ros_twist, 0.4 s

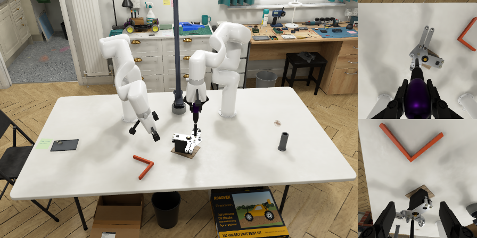R 497 -160 955, -10 27 -96, -94 -35 0, 80. L 436 67 1065, 2 0 -100, 0 -100 0, 35. Camera 1769 -90 1938, -82 4 -58, 6 100 -2

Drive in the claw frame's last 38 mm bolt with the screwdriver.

right_twist: {linear: {x: 0.000, y: 0.000, z: 0.000}, angular: {x: 0.00, y: 0.00, z: 0.00}}
right_gripper: {position: 0.080}
left_twist: {linear: {x: 0.000, y: -0.001, z: -0.011}, angular: {x: 0.00, y: 0.00, z: 0.00}}
left_gripper: {position: 0.000}
